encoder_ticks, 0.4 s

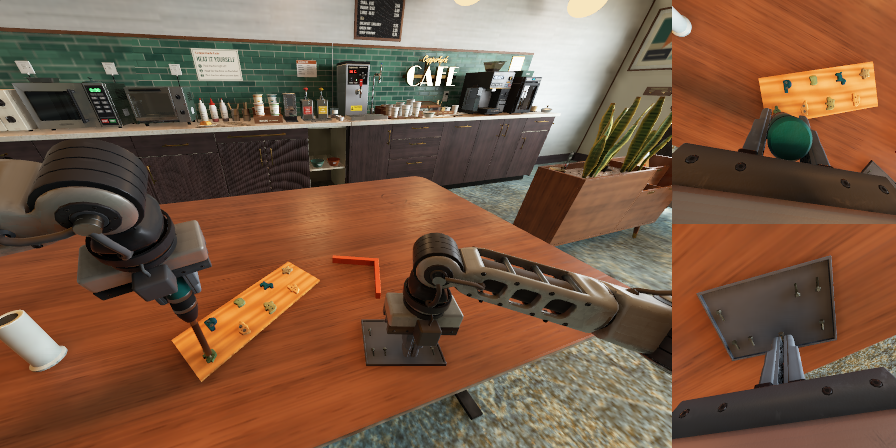R joints 55 53 -63 123 -108 98 75, 356 -197 28, 0 1 -100, -19 -98 -1, 2. L joints 99 46 -85 124 -101 99 -83, 419 170 183, 38 13 -92, 34 -94 1, 32. Torso joints 309. Base. Head -10 31. Camera 129 -16 446, 85 -15 -51, -18 -98 0
2670,2648,1331,3451,814,3167,2901,2,3178,2566,1082,3462,893,3175,1098,32,309,0,0,2048,1930,2395

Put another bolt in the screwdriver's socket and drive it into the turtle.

2713,2532,1330,3364,849,3123,2633,5,3179,2567,1082,3463,895,3176,1099,23,309,0,0,2048,1930,2395
